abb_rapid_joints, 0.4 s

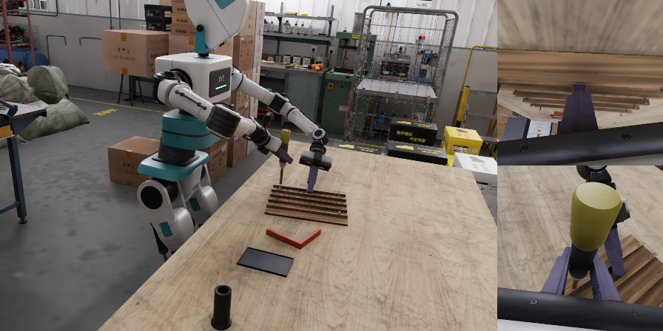R joints 82 31 -109 123 -157 40 65, 415 76 134, 41 68 -61, 86 -52 0, 30. L joints 59 35 -80 71 116 -49 121, 531 55 27, 5 -74 -67, 96 23 -18, 0. Torso joints 357. Base. Camera 757 -1478 678, -29 89 -35, 94 33 7
T_ROB_R: MoveAbsJ [82.0,31.4,-108.9,123.4,-157.0,39.6,65.0], vmax, fine, tool0;
T_ROB_R: g_MoveTo 30.1;
T_ROB_L: MoveAbsJ [59.1,35.2,-80.4,71.4,116.5,-49.2,120.6], vmax, fine, tool0;
T_ROB_L: g_MoveTo 0.0;
Set_torso [356.7];
Set_base [0.0,0.0,0.0];

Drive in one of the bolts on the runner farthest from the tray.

T_ROB_R: MoveAbsJ [81.3,31.3,-109.0,122.6,-157.3,39.1,64.9], vmax, fine, tool0;
T_ROB_R: g_MoveTo 0.0;
T_ROB_L: MoveAbsJ [58.7,34.3,-81.1,70.0,115.8,-49.2,120.5], vmax, fine, tool0;
Set_torso [355.8];
Set_base [-0.1,0.0,0.0];
